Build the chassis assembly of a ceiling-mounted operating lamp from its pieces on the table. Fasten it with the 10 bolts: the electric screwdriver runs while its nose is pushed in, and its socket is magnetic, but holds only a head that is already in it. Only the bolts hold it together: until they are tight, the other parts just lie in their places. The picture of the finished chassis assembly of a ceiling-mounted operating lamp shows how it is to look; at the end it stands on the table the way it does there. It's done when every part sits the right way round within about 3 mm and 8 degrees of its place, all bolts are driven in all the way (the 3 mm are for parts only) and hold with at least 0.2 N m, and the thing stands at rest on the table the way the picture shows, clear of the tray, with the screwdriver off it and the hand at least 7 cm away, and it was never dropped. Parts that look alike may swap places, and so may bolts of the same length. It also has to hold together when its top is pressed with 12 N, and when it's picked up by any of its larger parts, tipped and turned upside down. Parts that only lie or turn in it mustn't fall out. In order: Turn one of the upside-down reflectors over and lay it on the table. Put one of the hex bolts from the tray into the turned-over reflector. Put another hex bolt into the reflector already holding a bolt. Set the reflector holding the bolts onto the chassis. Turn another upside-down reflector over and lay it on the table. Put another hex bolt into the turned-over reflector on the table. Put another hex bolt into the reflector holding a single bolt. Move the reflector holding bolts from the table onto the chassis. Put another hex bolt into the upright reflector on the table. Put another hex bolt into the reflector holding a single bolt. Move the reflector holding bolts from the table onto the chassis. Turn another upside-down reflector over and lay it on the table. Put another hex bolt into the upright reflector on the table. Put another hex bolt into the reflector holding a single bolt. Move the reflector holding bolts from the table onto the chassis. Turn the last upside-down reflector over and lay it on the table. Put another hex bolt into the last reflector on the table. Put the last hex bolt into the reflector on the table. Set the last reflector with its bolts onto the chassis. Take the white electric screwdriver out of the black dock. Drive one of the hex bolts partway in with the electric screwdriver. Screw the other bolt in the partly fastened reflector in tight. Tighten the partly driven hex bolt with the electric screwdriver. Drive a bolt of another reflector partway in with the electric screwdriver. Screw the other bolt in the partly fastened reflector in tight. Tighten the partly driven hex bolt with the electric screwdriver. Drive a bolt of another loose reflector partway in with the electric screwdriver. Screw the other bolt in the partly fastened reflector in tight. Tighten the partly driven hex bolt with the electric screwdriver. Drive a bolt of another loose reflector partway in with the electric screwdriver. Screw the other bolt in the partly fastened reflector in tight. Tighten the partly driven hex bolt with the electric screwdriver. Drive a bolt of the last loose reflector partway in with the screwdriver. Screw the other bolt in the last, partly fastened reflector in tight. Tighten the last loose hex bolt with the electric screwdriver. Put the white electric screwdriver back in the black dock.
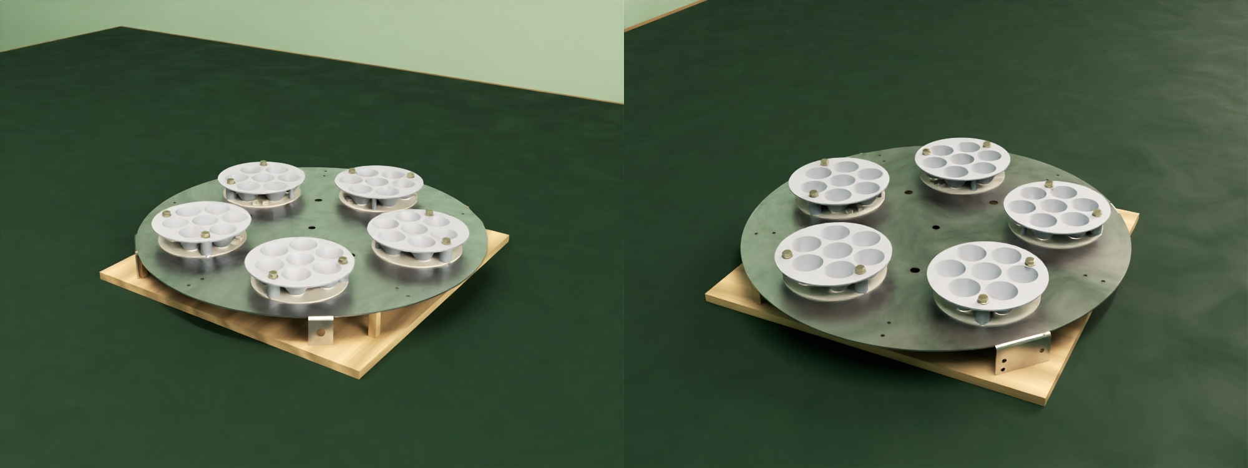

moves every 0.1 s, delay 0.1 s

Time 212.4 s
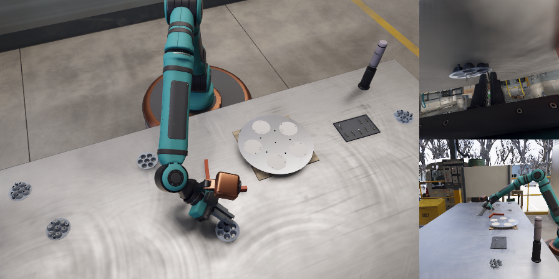C551 R521752376577557472535499594006

hold
hold
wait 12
R500499501500500500514
R500499500500500500508
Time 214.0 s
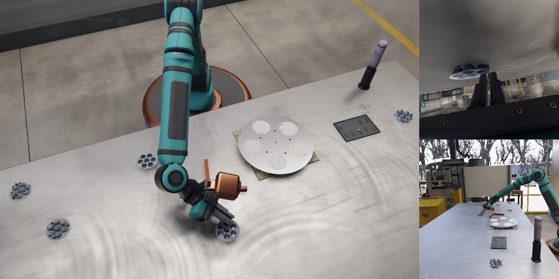C551 R521752376577557472535499594019

hold
hold
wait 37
R500498501
R500493501
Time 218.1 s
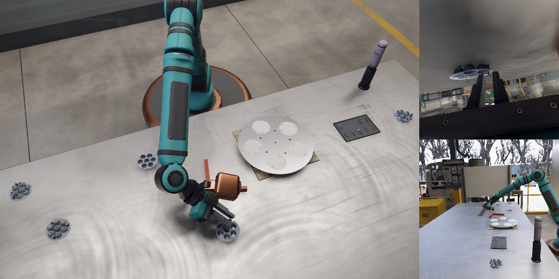C551 R521753376577557472535499594014

R500487501500500500504
R500481500501502502500
R500479498502505505509
R500484496504508510500
